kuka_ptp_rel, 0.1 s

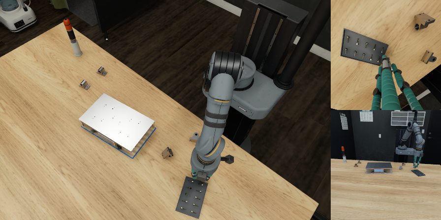R joints 5 -35 27 117 -11 44 21, 486 141 58, -5 -2 -100, -5 -100 2, 34. Torso joints 667. Base. Camera 864 293 1080, -42 -38 -83, -67 74 0

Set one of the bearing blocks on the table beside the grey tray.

PTP_REL {A1 0.55, A2 1.85, A3 0.28, A4 -0.49, A5 -0.17, A6 -0.01, A7 5.01}
GRIP(23.7)
